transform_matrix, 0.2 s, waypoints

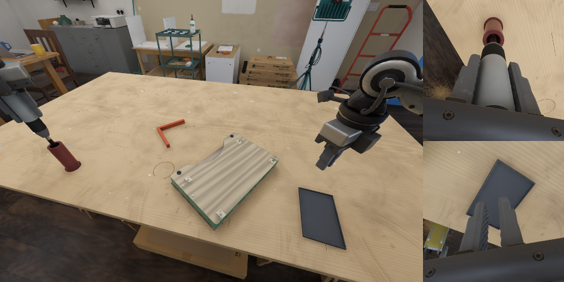R 400 -250 159, 0 0 -100, 51 -86 0, 14. L 464 528 218, 1 1 -100, 71 -71 0, 32. Base. Head 4 42. Camera 124 6 460, 74 5 -67, 7 -100 0
right matrix: 0.861 0.508 -0.001 0.400 0.508 -0.861 -0.002 -0.250 -0.002 0.002 -1.000 0.159; gripper: 0.014
left matrix: 0.708 0.706 0.008 0.464 0.706 -0.708 0.009 0.528 0.012 -0.001 -1.000 0.218; gripper: 0.032
base: 0.000 0.000 0.000
head: 0.069 0.732

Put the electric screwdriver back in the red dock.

right matrix: 0.861 0.508 0.000 0.400 0.508 -0.861 -0.002 -0.251 -0.001 0.002 -1.000 0.159; gripper: 0.013
left matrix: 0.707 0.707 0.008 0.464 0.707 -0.708 0.009 0.528 0.012 -0.001 -1.000 0.200; gripper: 0.000
head: 0.067 0.733
